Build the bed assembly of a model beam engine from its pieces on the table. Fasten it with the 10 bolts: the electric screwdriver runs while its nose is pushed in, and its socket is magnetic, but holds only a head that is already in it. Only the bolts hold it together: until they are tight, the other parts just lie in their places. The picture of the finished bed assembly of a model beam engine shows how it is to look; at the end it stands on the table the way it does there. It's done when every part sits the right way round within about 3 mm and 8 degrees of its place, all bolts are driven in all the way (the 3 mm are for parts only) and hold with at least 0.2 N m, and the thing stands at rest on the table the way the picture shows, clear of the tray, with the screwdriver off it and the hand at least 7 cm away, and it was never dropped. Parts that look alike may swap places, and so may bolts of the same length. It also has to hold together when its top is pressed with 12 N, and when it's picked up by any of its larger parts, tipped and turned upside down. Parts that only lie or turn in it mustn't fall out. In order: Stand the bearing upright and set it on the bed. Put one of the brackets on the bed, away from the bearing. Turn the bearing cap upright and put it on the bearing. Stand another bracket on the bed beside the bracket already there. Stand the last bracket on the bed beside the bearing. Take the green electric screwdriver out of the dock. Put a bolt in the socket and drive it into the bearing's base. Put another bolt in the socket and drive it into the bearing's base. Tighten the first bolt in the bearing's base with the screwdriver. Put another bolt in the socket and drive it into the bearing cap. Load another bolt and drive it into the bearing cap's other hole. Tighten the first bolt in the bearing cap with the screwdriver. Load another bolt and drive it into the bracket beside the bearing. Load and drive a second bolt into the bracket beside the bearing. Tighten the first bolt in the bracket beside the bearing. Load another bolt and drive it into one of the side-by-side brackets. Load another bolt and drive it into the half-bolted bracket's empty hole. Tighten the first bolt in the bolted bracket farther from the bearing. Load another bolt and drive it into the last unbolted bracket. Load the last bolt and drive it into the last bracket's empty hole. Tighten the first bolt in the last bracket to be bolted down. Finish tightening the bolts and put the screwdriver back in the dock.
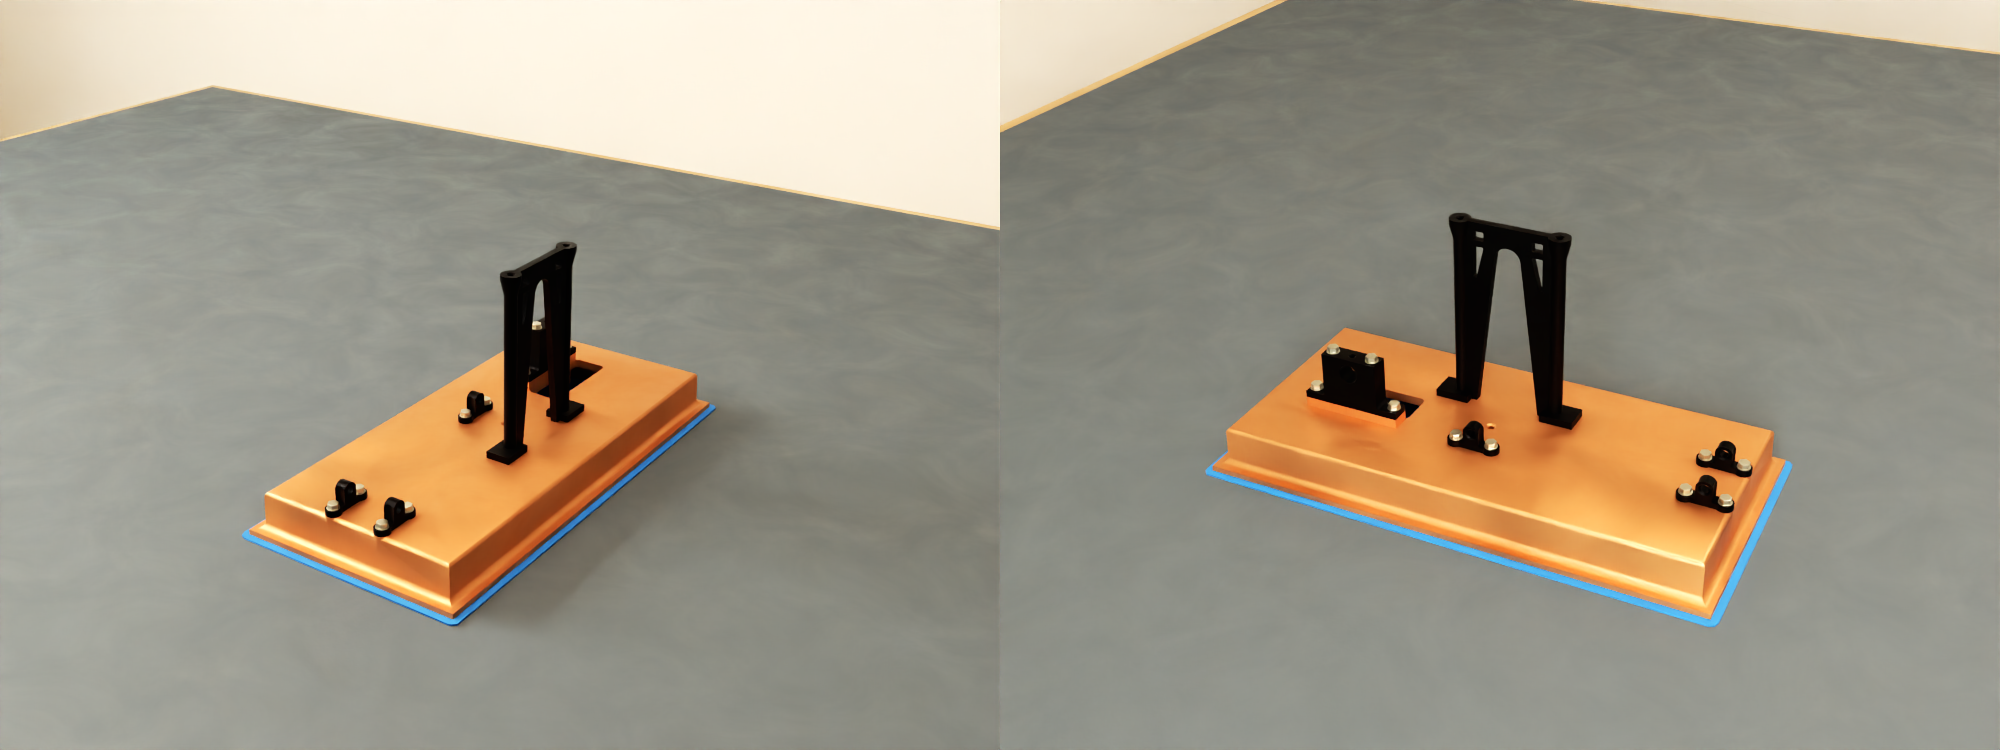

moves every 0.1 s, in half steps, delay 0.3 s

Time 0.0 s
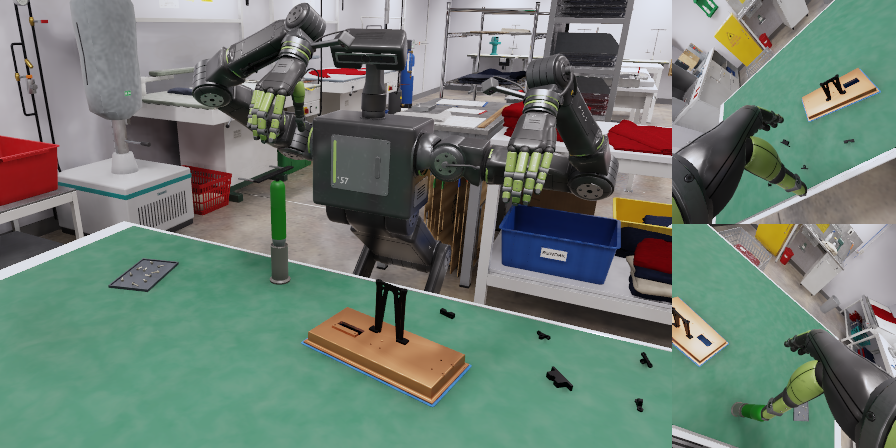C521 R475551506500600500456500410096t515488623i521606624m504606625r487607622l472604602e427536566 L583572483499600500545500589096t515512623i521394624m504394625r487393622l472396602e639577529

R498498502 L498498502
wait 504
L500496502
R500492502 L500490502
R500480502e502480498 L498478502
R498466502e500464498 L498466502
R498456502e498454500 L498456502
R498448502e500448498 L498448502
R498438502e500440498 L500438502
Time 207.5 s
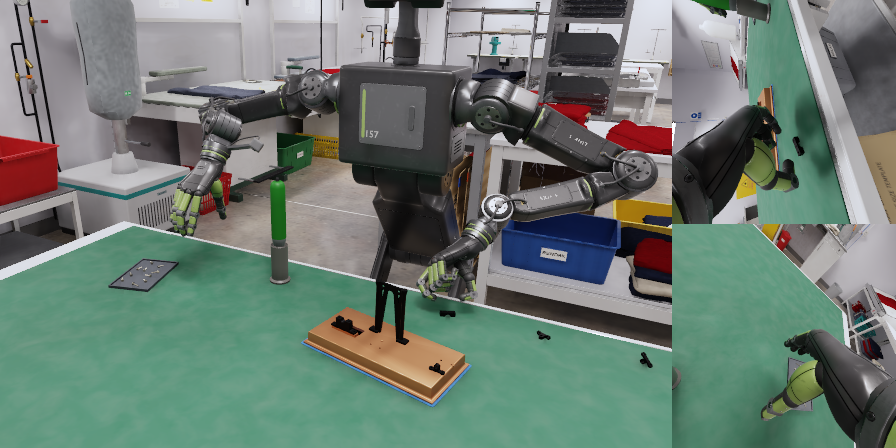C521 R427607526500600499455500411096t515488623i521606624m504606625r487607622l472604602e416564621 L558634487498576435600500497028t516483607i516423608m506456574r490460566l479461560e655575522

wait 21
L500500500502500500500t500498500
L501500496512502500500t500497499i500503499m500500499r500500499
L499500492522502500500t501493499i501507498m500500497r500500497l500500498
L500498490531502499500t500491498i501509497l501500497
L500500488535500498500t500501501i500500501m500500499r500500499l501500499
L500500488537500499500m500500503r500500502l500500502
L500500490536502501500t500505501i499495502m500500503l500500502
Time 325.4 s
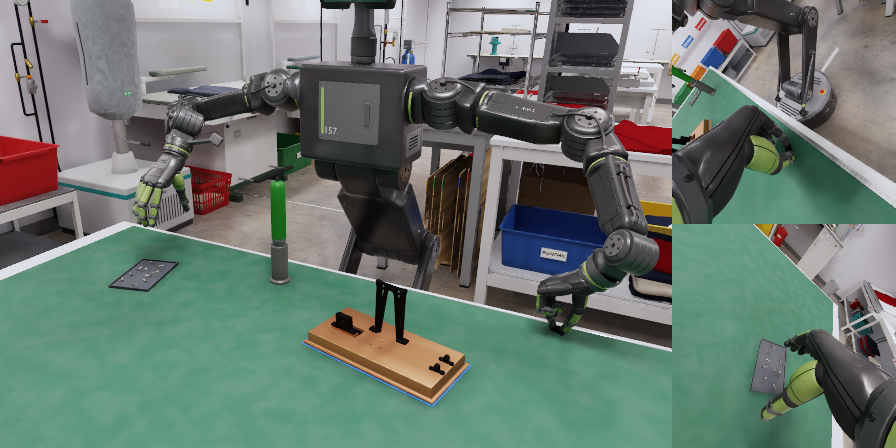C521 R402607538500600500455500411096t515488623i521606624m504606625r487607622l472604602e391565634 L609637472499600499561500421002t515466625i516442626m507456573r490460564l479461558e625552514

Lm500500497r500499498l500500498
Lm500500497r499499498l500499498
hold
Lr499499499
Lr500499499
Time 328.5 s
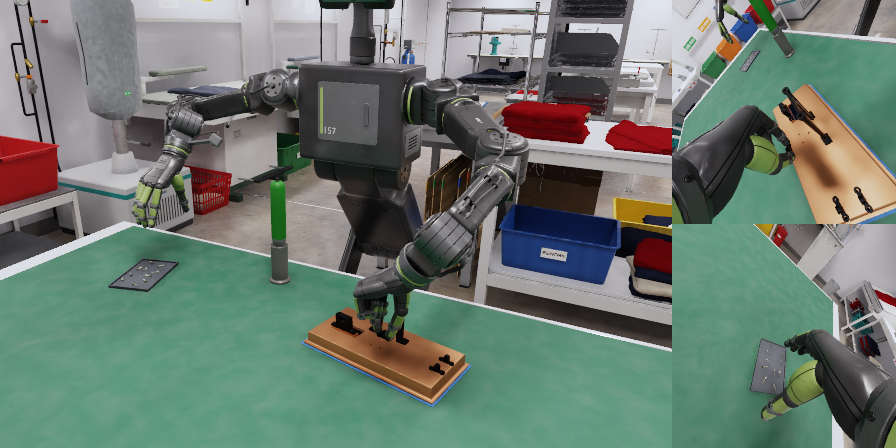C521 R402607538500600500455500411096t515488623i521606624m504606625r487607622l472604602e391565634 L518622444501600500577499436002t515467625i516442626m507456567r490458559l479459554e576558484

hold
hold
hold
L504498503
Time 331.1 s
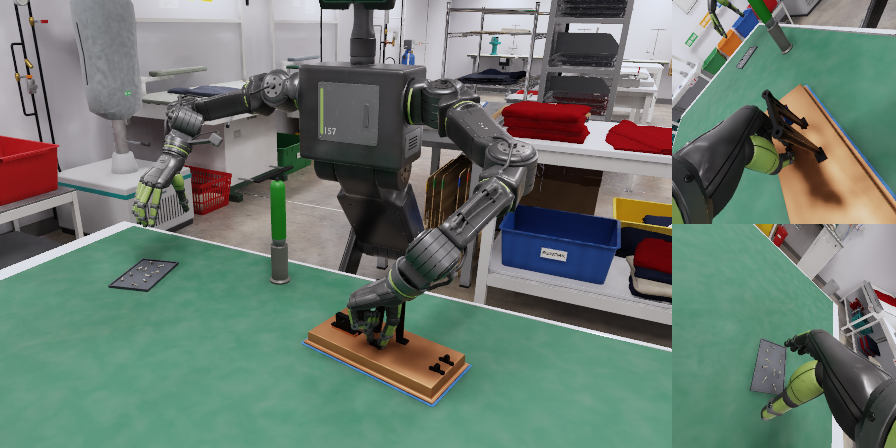C521 R402607538500600500455500411096t515488623i521606624m504606625r487607622l472604602e391565634 L518631448500600500578500438002t515467625i516442626m507456567r490458559l479459554e580563486

hold
Lt500496499i500503499m500500501r500500501l501500501
Lt500500499i499498499m500501503r500500503l501502503
Lt500504500i499494500m500502505r500501504l501502504
Li499494500m499500506
Lm499499505r500501504l500500503
Lt501503500
L502498500
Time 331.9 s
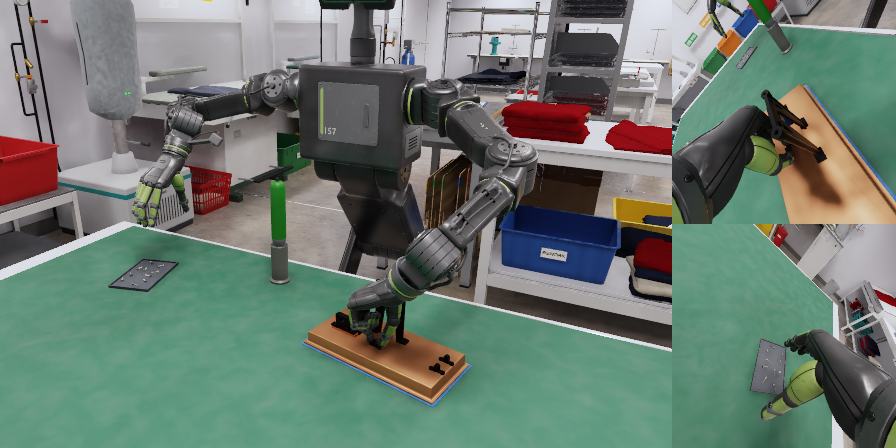C521 R402607538500600500455500411096t515488623i521606624m504606625r487607622l472604602e391565634 L518631448500600500578500438004t515468624i515439625m507458571r490459562l480461557e580563486

Lr500500501
L502490500t500501500
L500480500t500499500
L498472498
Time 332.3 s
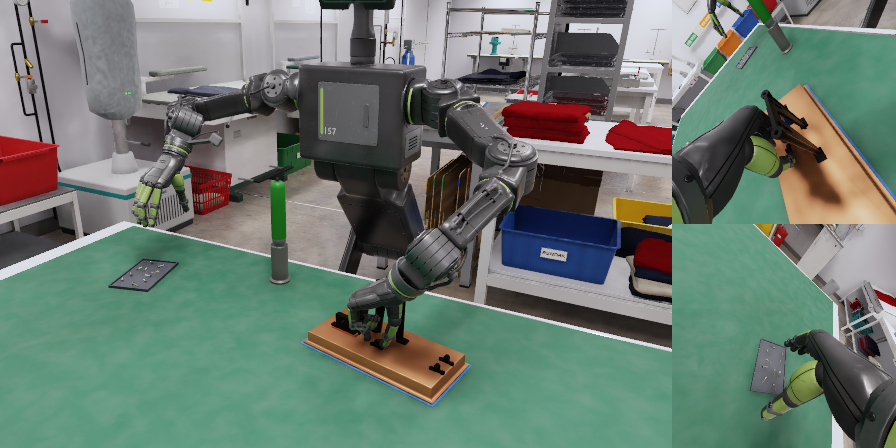C521 R402607538500600500455500411096t515488623i521606624m504606625r487607622l472604602e391565634 L518631448500600500578500438010t515471624i515436625m506456574r490460565l479461559e580563486

L495470495
L493476493
L493486493
L497492493
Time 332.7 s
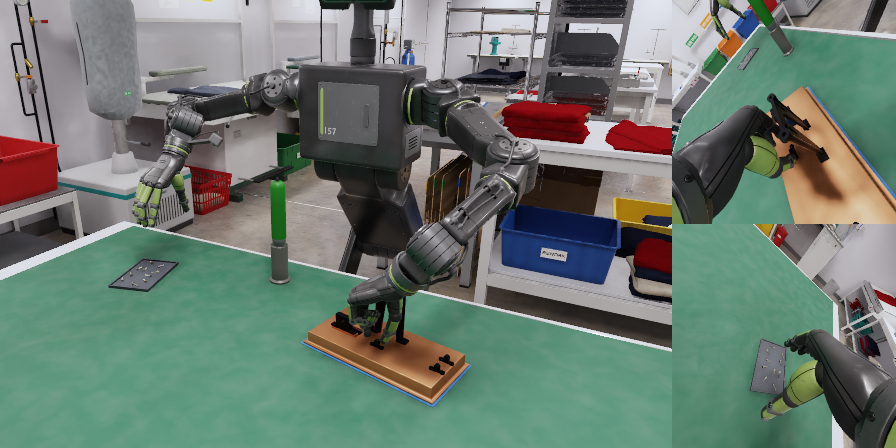C521 R402607538500600500455500411096t515488623i521606624m504606625r487607622l472604602e391565634 L518627448500600500578500438009t515470624i515436625m506456574r490460566l479461559e580561486

hold
hold
hold
L502498502
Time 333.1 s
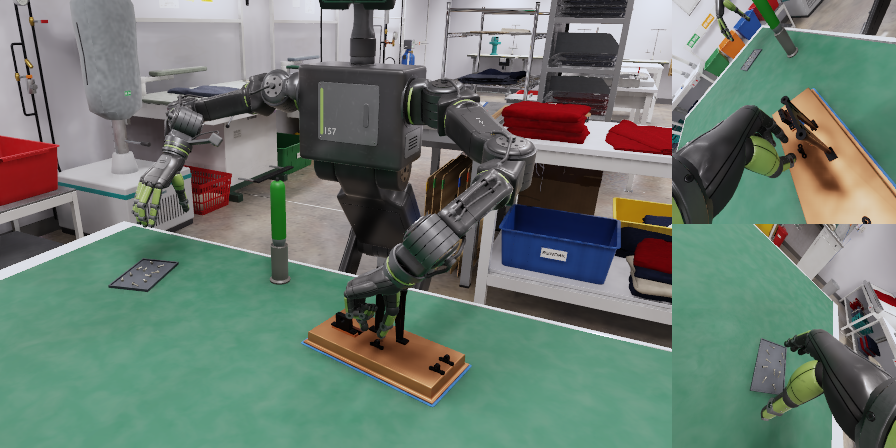C521 R402607538500600500455500411096t515488623i521606624m504606625r487607622l472604602e391565634 L516624446500600500578500438009t515470624i515436625m506456574r490460566l479461559e578561485

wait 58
Ri499500500m500492500r500498500
Ri497500500m500470494r500475500l501490505
Ri495500500m501447474r501445484l504460505
Ri495500500m502448453r502440459l507438484
Rm502468456r502460446l506447457
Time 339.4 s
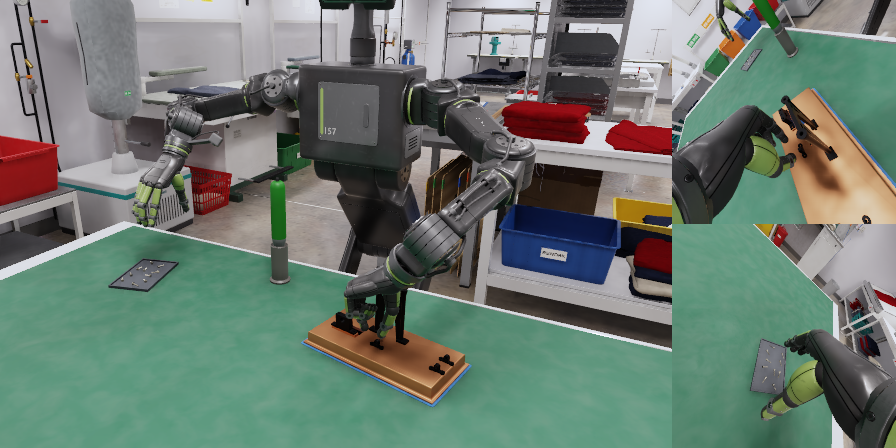C521 R402607538500600500455500411096t515488623i520606624m504596625r487601622l472603603e391565634 L517624446500600500578500438009t515470624i515436625m506456574r490460566l479461559e578561485

Rl503474455
Rm501499492l500497472
Rm500500498r501500495l500501491
Rl501500496
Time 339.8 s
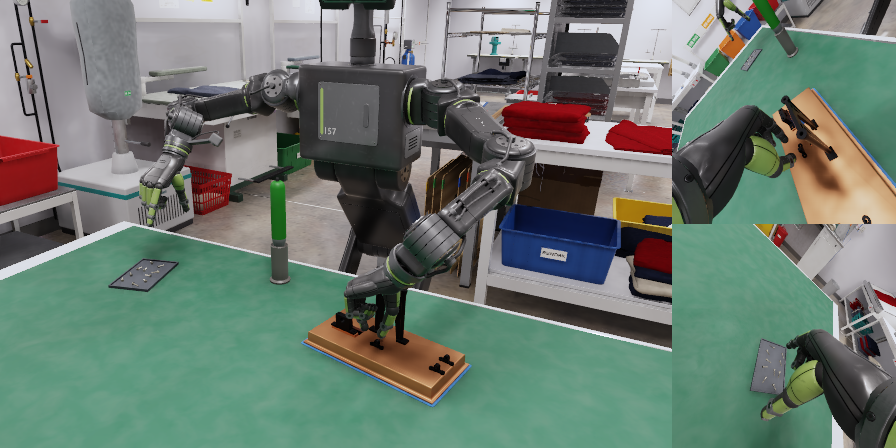C521 R402607538500600500455500411072t515488623i515605624m506544576r490540571l479538570e391565634 L517624446500600500578500438009t515470624i515436625m506456574r490460566l479461559e578561485

Rr500500499l501500498
hold
hold
hold
hold
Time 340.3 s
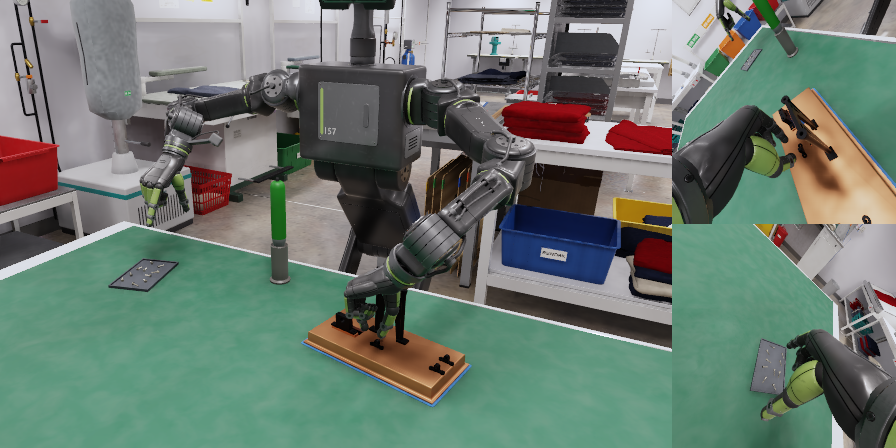C521 R402607538500600500455500411072t515488623i515605624m506544575r490540566l479539560e391565634 L517624446500600500578500438009t515470624i515436625m506456574r490460566l479461559e578561485

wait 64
R500500502500502500500t500508502i500486502 L501492504500498502500
R498506502500508500500t500512501i500483498 L502476511504496503500e516486501
R497512504500516500500t500512501i500484496 L503454519509490506500
R495518505500524500500t500510498i500488486 L503428529517484509500
R493522505500528500500t500509494i501488485 L503412537520482512500
R491526504500530502500t500512486i501489488 L503414541522480514500
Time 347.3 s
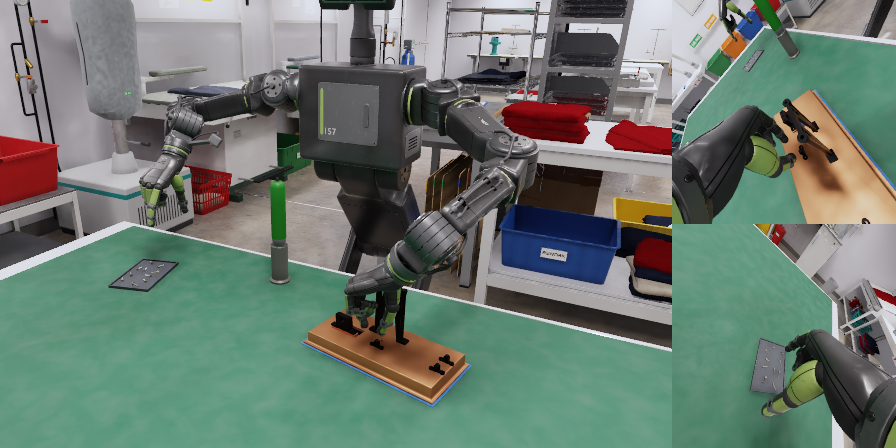C521 R401609538500600500451500413055t515497625i515590624m506544575r490540566l479539560e391567634 L517621447498600502580503440009t515470624i515436625m506456574r490460566l479461559e582558485

R491526504500532502500t500511484i501490495 L500422543524478515500e551482520
R491526504500532500500t501511488i501491499 L496440542524476515500
R491526502500532500500t501512494i501489500 L490458541523476516500
R491526502500532500500t501511498i500495500 L488472543525478517500
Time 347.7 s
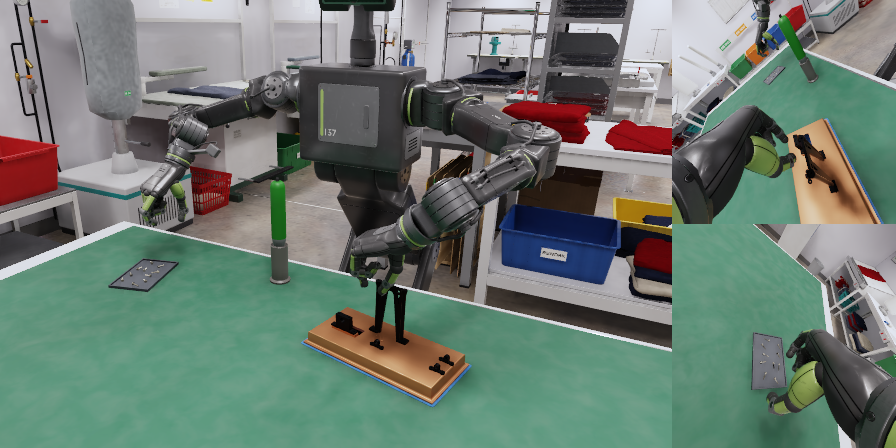C521 R400613539500600499436500423037t516509619i516577609m506544575r490540566l479539560e392572632 L517605455489598514586516451009t515470624i515436625m506456574r490460566l479461559e590555488

R493526503502530500500t501511499i501495500 L488482543526478515500
R493528505502530500500e516528481 L487488540524476515500
R491528504500530502500t501505500 L487492540523476516500
R491530506500532502500t500497499i501497498 L485494540525476517500
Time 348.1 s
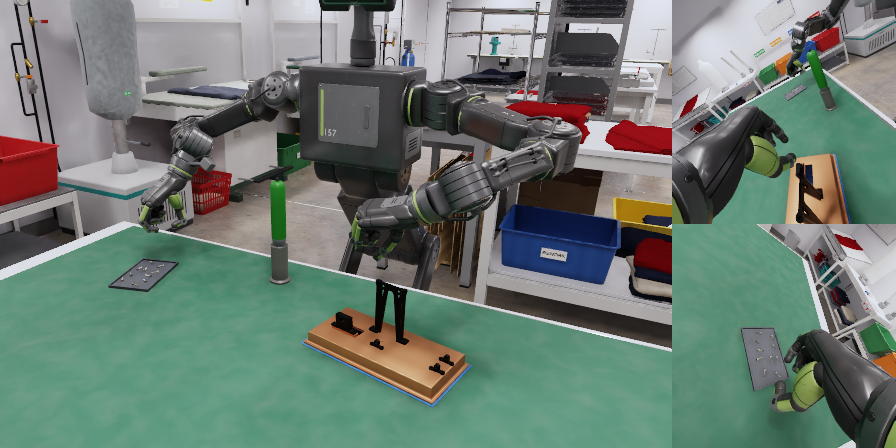C521 R398620540501600499417500444015t517524607i517566608m506544574r490540566l479539560e395582627 L514594466473591530590535475009t515470624i515436625m506456574r490460566l479461559e602555494

R493532507500530500500t500503497i501492496m500500497r500501498l500500498 L484498542526476515500
R493530505500526500500t501508496i502488494r500500497l501500497 L484500542524478515500e529528530
R495530503500522500500t501509497m500500497r500500497 L484502542523478516500
R498528502500512500500t500496502i499506503m500499500r500500499l501500500 L485502540523476516500e528532534
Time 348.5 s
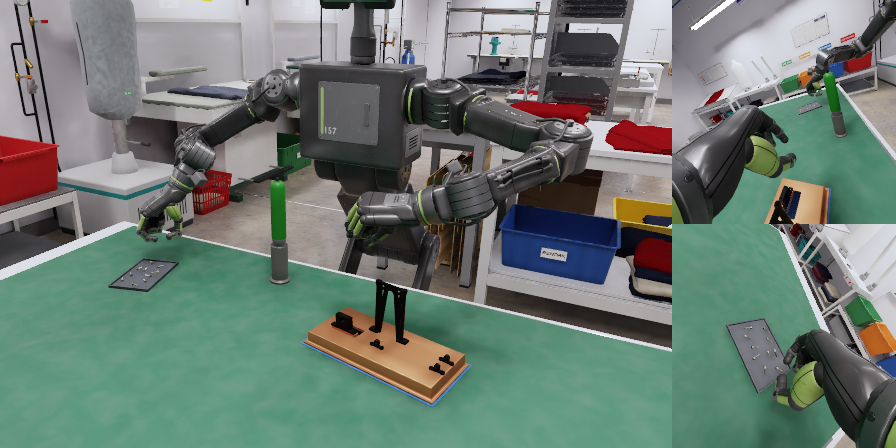C521 R396627540500600500406500465009t517529606i518562607m506544574r490540566l479539560e399588623 L510592475457581540588548499009t515470624i515436625m506456574r490460566l479461559e610557499

R500524502t500496503i498510505m500500502r500500502l500500502 L484500542524476515500e526532535
R502512502 L484502544524476515500e524530535
Rt500500501m500500502r500500502 L484500544523476516500e520532534
Rr500500501l500500501 L484502544523478516500
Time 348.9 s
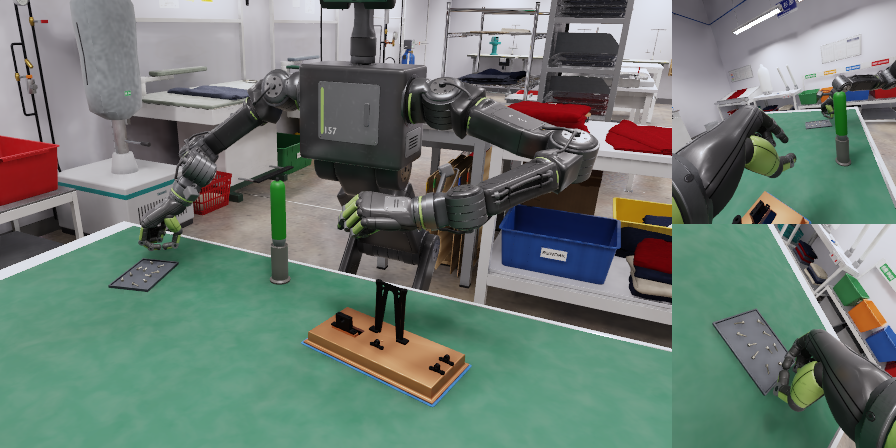C521 R395634541500600500403500477002t518533604i519556605m506543572r490540563l479539557e401592622 L506593484441567545580555524009t515470624i515436625m506456574r490460566l479461559e616564506

Rm500500501r500500501 L484500544524478515500
L484502544524476515500
L484504546526476515500
L484504546526478515500
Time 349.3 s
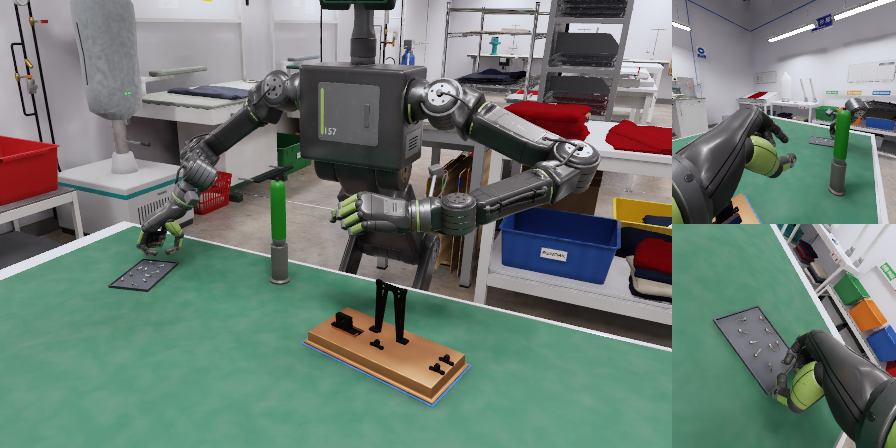C521 R395635541500600500403500477006t518532606i518563608m506543574r490540566l479539559e401593622 L502592493426551544567557548009t515470624i515436625m506456574r490460566l479461559e620572515

L484504546523478516500e492578578
L482504543523476516500
L482504543524476515500
L482504543524476515500
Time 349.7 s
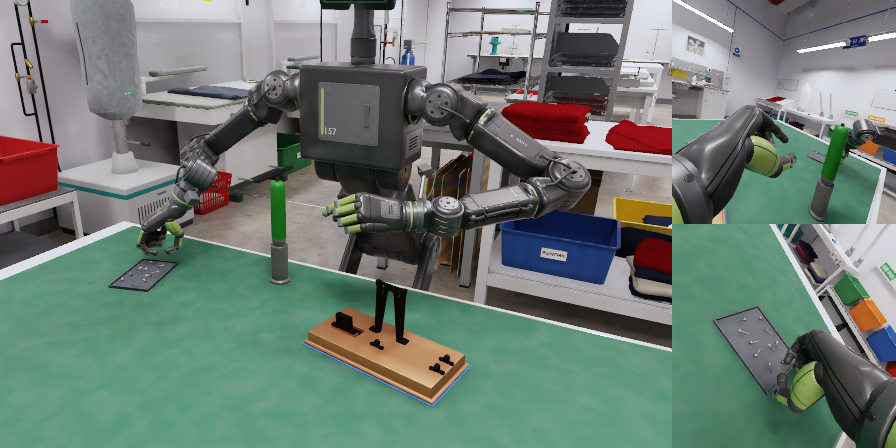C521 R395635541500600500403500477006t518532606i518563608m506543574r490540566l479539560e401593622 L498593501415536539553552567009t515470624i515436625m506456574r490460566l479461559e621583524

L480504543524476515500
L478504541524478515500
L476504540524478515500e448548604
L471506537524476515500
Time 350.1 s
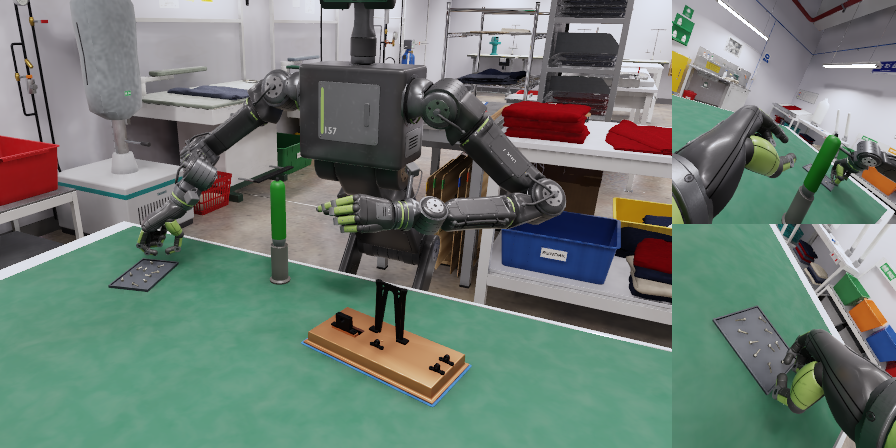C521 R395635541500600500403500477006t518532606i518563608m506543574r490540566l479539560e401592622 L494593511405518525531542585009t515470624i515436625m506456574r490460566l479461559e615603550

L467508537523478516500
L467510535522480514500
L470508529520482512500
L476506522515486509500
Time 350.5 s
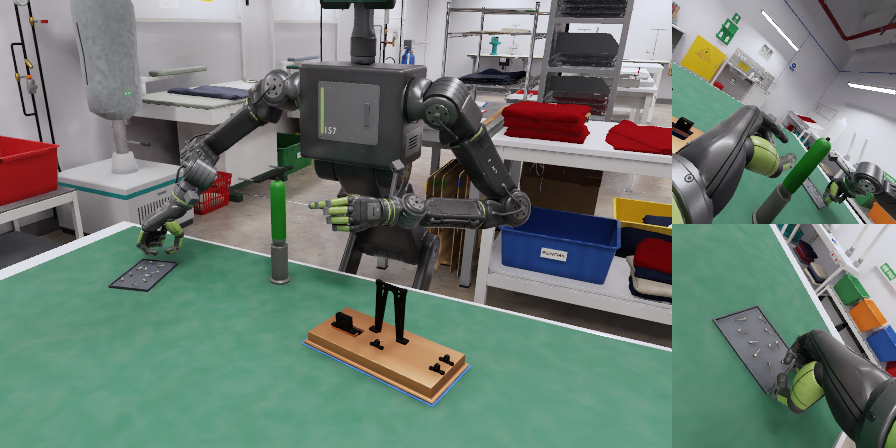C521 R395635541500600500403500477006t518532606i518563608m506543574r490540566l479539560e401592622 L489594518401505512513529595009t515470624i515436625m506456574r490460566l479461559e606610568

L483504513511490506500
L493502505
hold
L502500498500500500500
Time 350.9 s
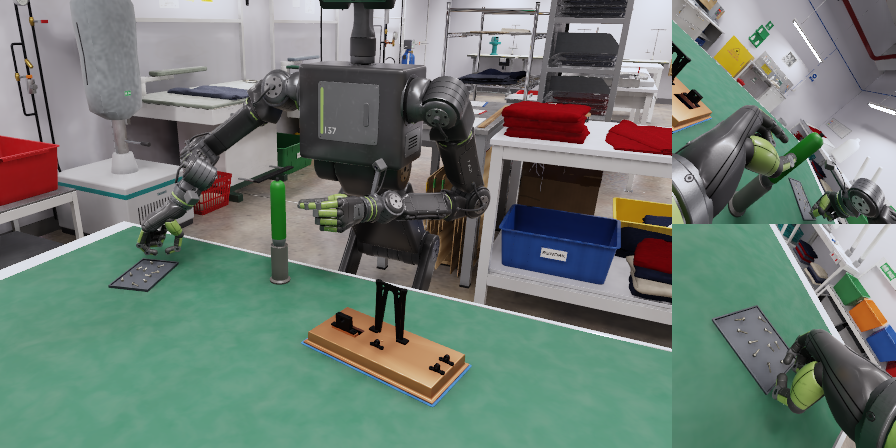C521 R395635541500600500403500477006t518532606i518563608m506543574r490540566l479539560e401592622 L482595525400496498497515599009t515470624i515436625m506456574r490460566l479461559e589612594

hold
L500498498
hold
Lt499501500i500499500
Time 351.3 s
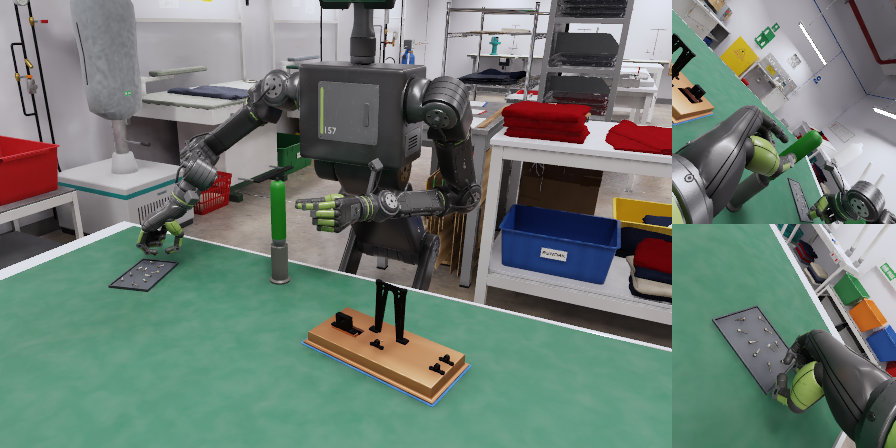C521 R395635541500600500403500477006t518532606i518563608m506543574r490540566l479539560e401592622 L481596526400495496495513599009t515470624i515436625m506456574r490460566l479461559e586611598

Lt499509502i500489502m500500507r500501504l500500501
Lt499523502i499475502m499488532r499500523l501503513
Lt500532501i502470501m498459548r498476549l499492537
Lt501532498i505470497m498446541r497448552l494461547
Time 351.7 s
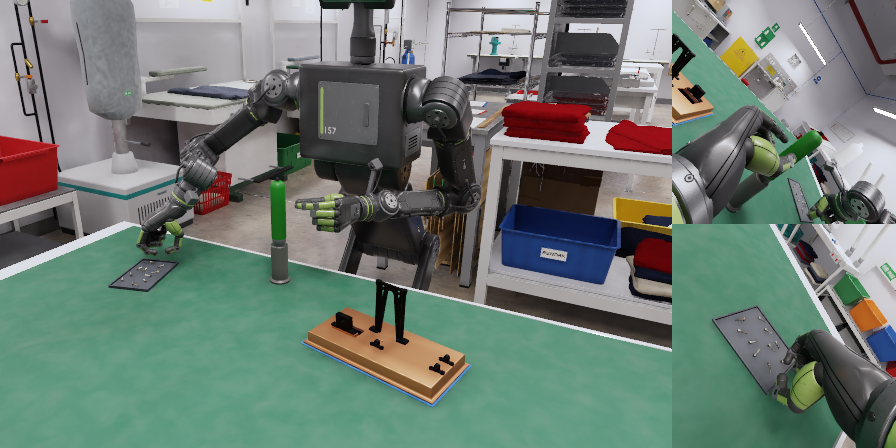C521 R395635541500600499403500477006t518532606i518563608m506543574r490540566l479539560e401592622 L481596526400495496495513599009t515470624i515436625m506456574r490460566l479461559e586611598

Lt501522496i503482496m499453519r498435532l491435530
Li502490497r499459509l493443507
Li503496499m500486500r500483498l498469493
Lr500492498l500490495
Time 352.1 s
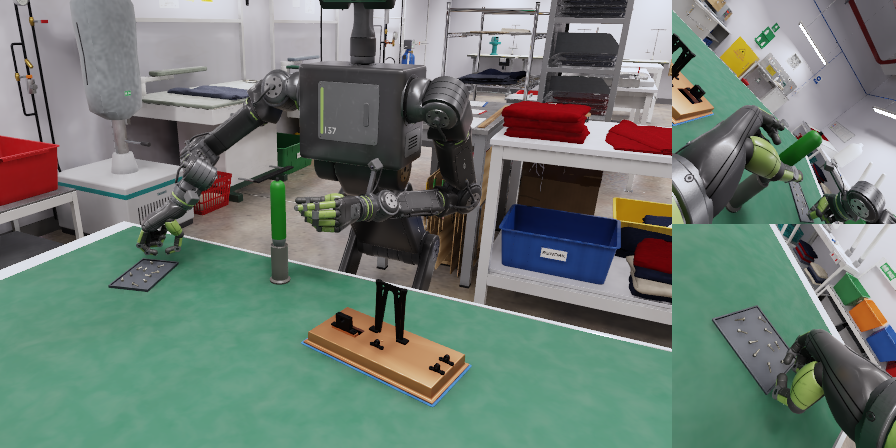C521 R395635541500600500403500477006t518532606i518563608m506543574r490540566l479539560e401592622 L481596525400495496495513599083t515505625i518400626m504414625r488428621l476442605e586611597

Ll501497499
Ll500500501
Ll500499500
hold
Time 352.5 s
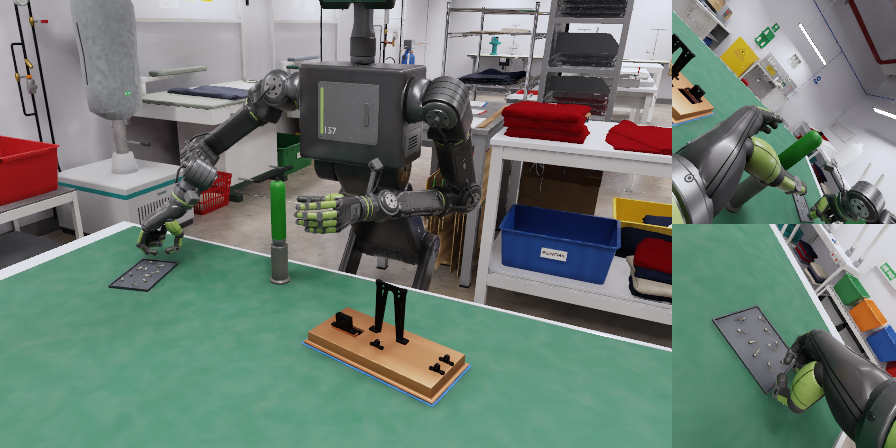C521 R395635541500600500403500477006t518532606i518563608m506543574r490540566l479539560e401592622 L481596525400495496495513599096t515511623i521393624m504395626r487398622l472397603e586611597

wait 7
L498500498
L487498496
L469498494
L452496493
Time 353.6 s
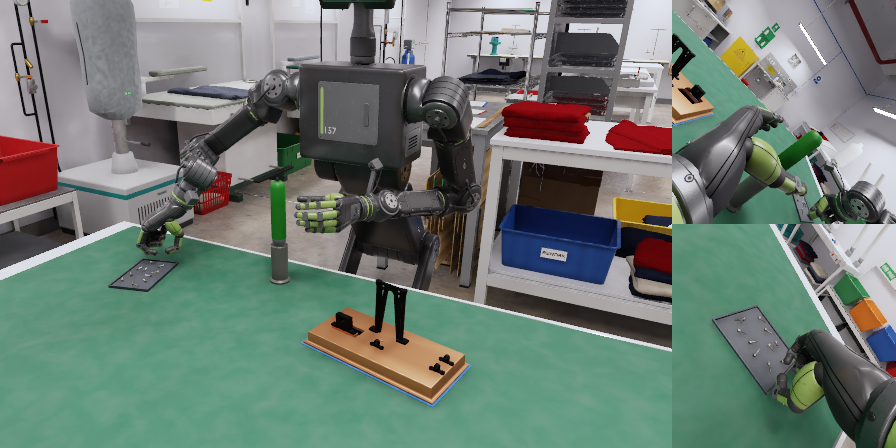C521 R395635541500600500403500477006t518532606i518563608m506543574r490540566l479539560e401592622 L480596525400495496495513599096t515512623i521394624m504394626r487394622l472396603e585611597

L440494493
L434494492502498500500
L432492494e440520473
L436492494
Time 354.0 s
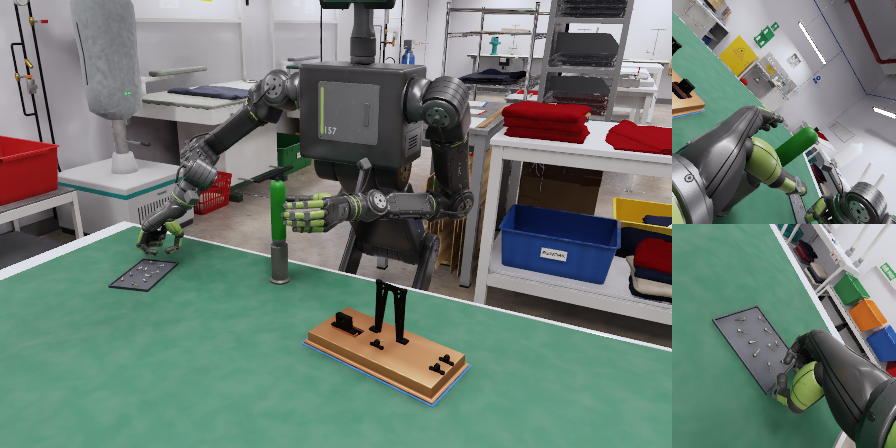C521 R395635541500600499403500477006t518532606i518563608m506543574r490540566l479539560e401592622 L472595525400494496495513599096t515512623i521394624m504394626r487394622l472396603e580614594

L446492494e459518458
L462496495
L480498496e486508477
L490498498
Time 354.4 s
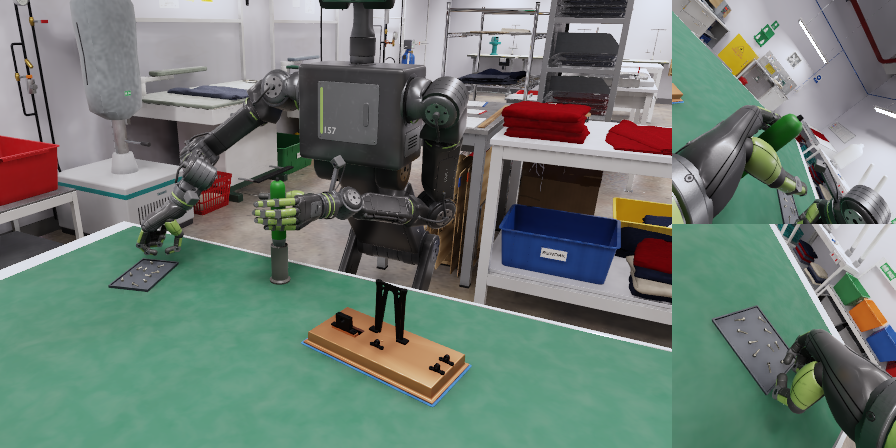C521 R395635541500600500403500477006t518532606i518563608m506543574r490540566l479539560e401592622 L457594524400494495494512599096t515512623i521394624m504394626r487394622l472396603e567619589

L494498499e499504484
hold
hold
hold
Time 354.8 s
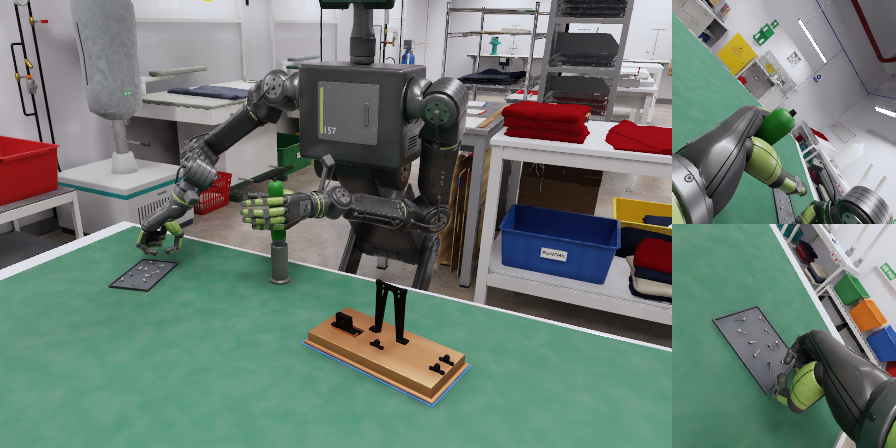C521 R395635541500600500403500477006t518532606i518563608m506543574r490540566l479539560e401592622 L452593523400494495494512599096t515512623i521394624m504394626r487394622l472396603e563621583

hold
Lt500499501i500501501
Lt503494502i500521504m500508500r500501500
Lt511467503i500553491m501536494r500523501l501508504
Lt515444495i499565462m502563465r502560482l503539505
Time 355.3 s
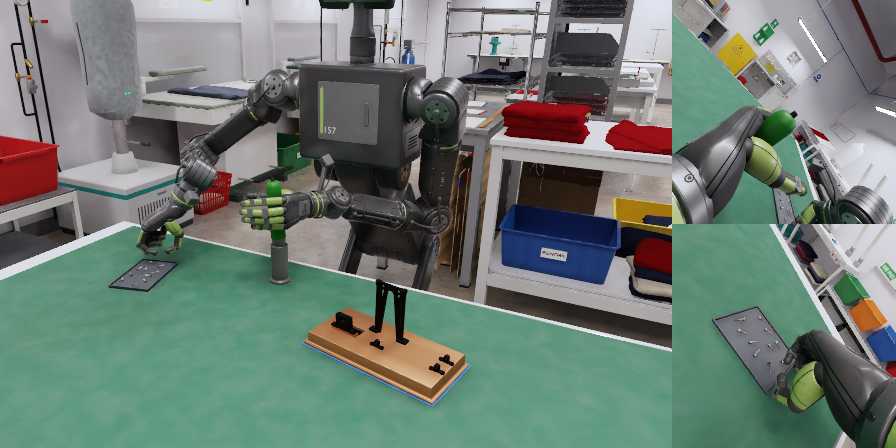C521 R395635541500600500403500477006t518532606i518563608m506543574r490540566l479539560e401592622 L452593523400495495494512599096t515512623i521394624m504394626r487394622l472396603e563621582

Lt513439483i499542437m502556443r503567450l506564483
Lt509455479i499512452m501530450r502543441l506557453
Lt505478486i500496478m500505471r500511455l501528450
L500498500t502491492i500496490m500499488r500499482l500503467
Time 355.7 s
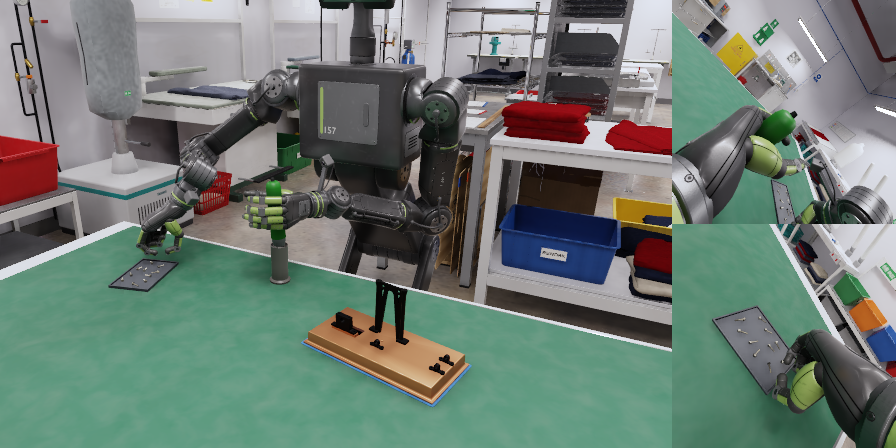C521 R395635541500600500403500477006t518532606i518563608m506543574r490540566l479539560e401592622 L452593523400495495494512599006t528472624i521457603m505445607r489436616l474421610e563621582

L502498500502500500500t500496496i500496490m500498488r500497486l501497485
Lt501497496i500495489m500497487r501496486l500495483
L504494501i500494489m500496487r501495485l501493482
L504488501t500495496i501493488m500495487r500494484l500492481e507506475
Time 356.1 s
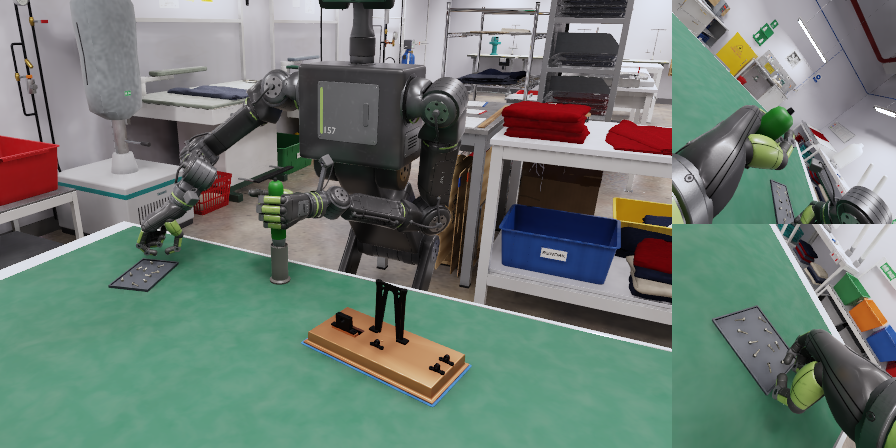C521 R394635541500600500403500477006t518532606i518563608m506543574r490540566l479539560e401592622 L452593523400494495494512599000t534441606i520463573m506462574r490466571l477467569e563621582

L504474501t500494496i501492487m500494487r500493484l500490480e508510457
L504462501m500494486r500492483l501492482
L502452500t500497499i501492487m500493485r500491484
L502442500i501492486m500493484r500490483l501492481
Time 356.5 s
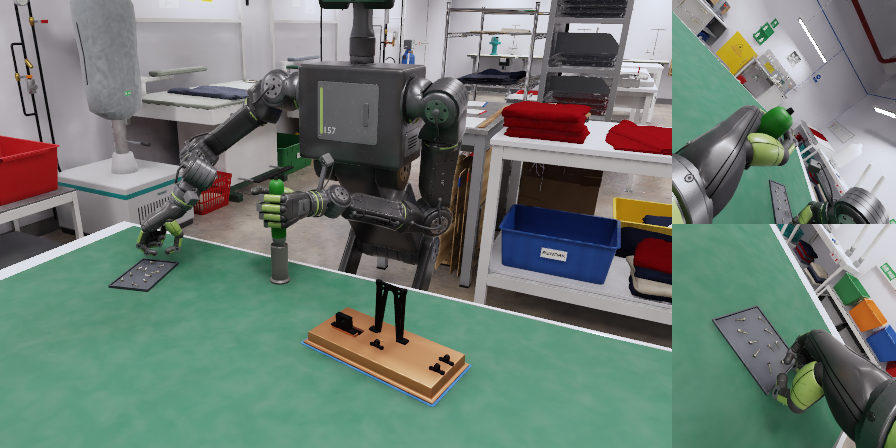C521 R395635541500600500403500477006t518532606i518563608m506543574r490540566l479539560e401592622 L452592523400494495494512599000t535439604i520464572m506463573r490467570l477468568e563622580

L500434500m500492484
L500430500t499497498i500492486r499490482l502492480e474504428
L502434502t499497498m499492484r499490482e472502422
L502444500l502491480e471498434
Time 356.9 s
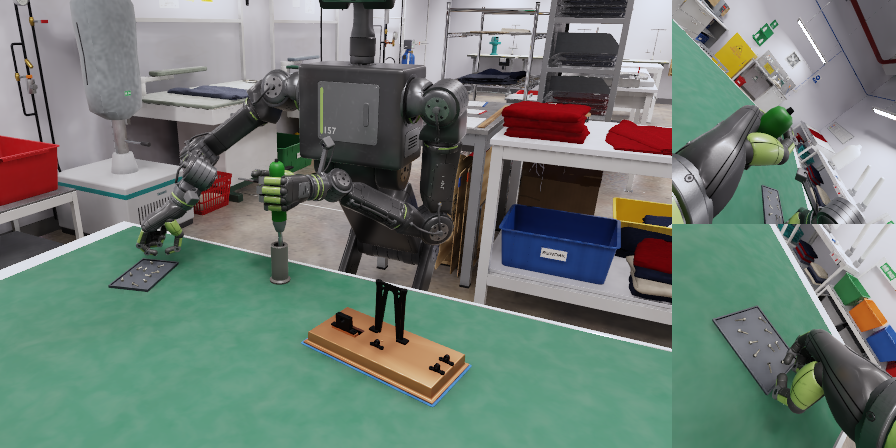C521 R395635541500600500403500477006t518532606i518563608m506543574r490540566l479539560e401592622 L452579523400494495494511599000t535438604i520464571m506464572r491467569l478468567e561624568

L502458500m499492483r500491481
L502470502
L502482502l502491479
Lm500492483r500490481
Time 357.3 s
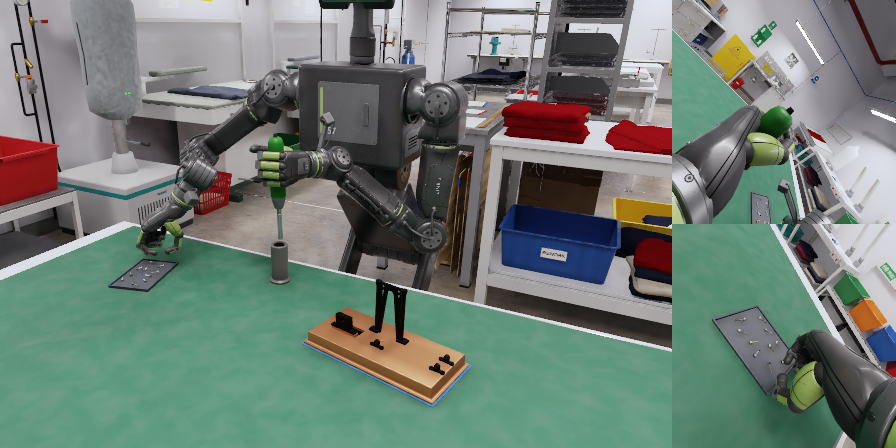C521 R395635541500600500403500477006t518532606i518563608m506543574r490540566l479539560e401592622 L452567523400494495494511599000t535438604i520464571m505464572r491467569l479469567e555623555

Lr499490480
hold
Li500491486m499492483l502491478
Lm499492482r500490480
